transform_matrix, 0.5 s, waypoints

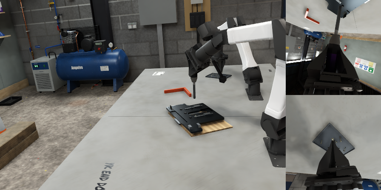R 220 -639 49, 3 -1 -100, 89 46 2, 2. L 359 21 216, 63 -55 -54, 62 78 -6, 31. Camera 276 1222 540, 25 -91 -32, -97 -23 -10
right matrix: -0.457 0.889 0.026 0.220 0.889 0.457 -0.012 -0.639 -0.022 0.018 -1.000 0.049; gripper: 0.002
left matrix: -0.457 0.624 0.634 0.359 0.298 0.779 -0.552 0.021 -0.838 -0.063 -0.542 0.216; gripper: 0.031

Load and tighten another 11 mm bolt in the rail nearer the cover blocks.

right matrix: -0.295 0.924 0.242 0.315 0.956 0.285 0.076 -0.522 0.002 0.254 -0.967 0.108; gripper: 0.000
left matrix: -0.447 0.585 0.677 0.335 -0.123 0.709 -0.694 -0.091 -0.886 -0.394 -0.245 0.318; gripper: 0.021
